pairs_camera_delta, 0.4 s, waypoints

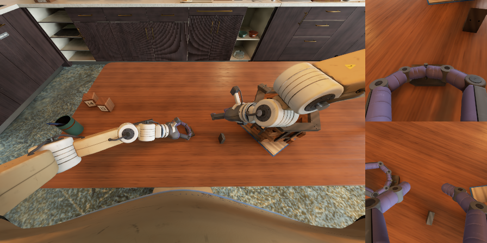R 159 -38 515, -24 -8 97, 92 -32 21, 48, tips 0 -33 146, 0 32 146. L 39 41 642, 79 0 62, 41 75 -52, 0, tips 0 6 129, 0 -6 130. Base. Head 0 55. Camera 582, 0 -57 -82

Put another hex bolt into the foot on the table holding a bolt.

R: position x=+0 y=+0 z=+0 grip=+1 thumb thumb_x=+0 thumb_y=+0 thumb_z=+0 index index_x=+0 index_y=+0 index_z=+0 | L: position x=+1 y=+2 z=+4 rotation rx=+0.9 ry=+2.0 rz=-1.4 grip=+1 thumb thumb_x=+0 thumb_y=-2 thumb_z=-1 index index_x=+0 index_y=+5 index_z=-3 | base forward=+0 left=+0 turn_left=+0.0 | head pan=+0.1 tilt=+0.0
